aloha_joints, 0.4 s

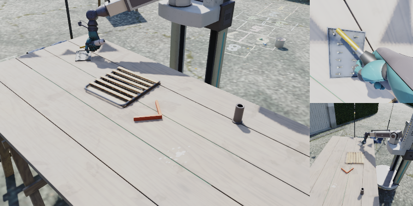R joints 39 71 100 22 -69 118, 569 -297 40, 76 33 -55, -58 -3 -82, 0, tips 36 65 102, 19 31 75, 5 29 75, -8 25 73, -21 29 74. Torso joints 691. Base. Camera 1573 1208 853, -61 -56 -56, -68 73 1
[0.684, 1.240, 0.100, 0.389, -1.208, 2.056, 0.00, 0.036, 0.065, 0.102, 0.019, 0.031, 0.075, 0.005, 0.029, 0.075, -0.008, 0.025, 0.073, -0.021, 0.029, 0.074, 0.691, 0.000, 0.000, 0.000]

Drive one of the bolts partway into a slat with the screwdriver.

[0.698, 1.233, 0.110, 0.498, -1.189, 2.171, 0.00, 0.033, 0.069, 0.100, 0.019, 0.032, 0.058, 0.006, 0.032, 0.059, -0.007, 0.027, 0.054, -0.017, 0.028, 0.047, 0.691, 0.000, 0.000, 0.000]
